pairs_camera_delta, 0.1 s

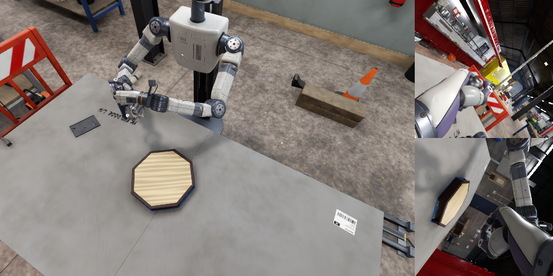R -374 -89 1048, -16 92 -36, 99 15 -7, 0, tips 18 39 106, 19 51 108, 6 45 63, -10 43 56, -22 41 51. L -410 -242 912, -67 -67 33, 72 -47 52, 0, tips 36 -64 103, 20 -35 73, 5 -33 72, -9 -29 69, -21 -28 67. Base. Camera 1048, 5 -54 -84

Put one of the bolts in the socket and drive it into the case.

R: position x=+1 y=+0 z=-1 rotation rx=+0.0 ry=+0.0 rz=+0.2 thumb thumb_x=+0 thumb_y=+4 thumb_z=-2 index index_x=+0 index_y=-4 index_z=-2 middle middle_x=+0 middle_y=+0 middle_z=+0 ring ring_x=+0 ring_y=+0 ring_z=+0 little little_x=+0 little_y=+0 little_z=+0 | L: position x=+0 y=-1 z=+0 rotation rx=-0.2 ry=+0.1 rz=-0.1 thumb thumb_x=-2 thumb_y=-10 thumb_z=-7 index index_x=+2 index_y=-8 index_z=-18 middle middle_x=+0 middle_y=-10 middle_z=-19 ring ring_x=-1 ring_y=-11 ring_z=-19 little little_x=-2 little_y=-13 little_z=-22 | base forward=+0 left=+0 turn_left=+0.0
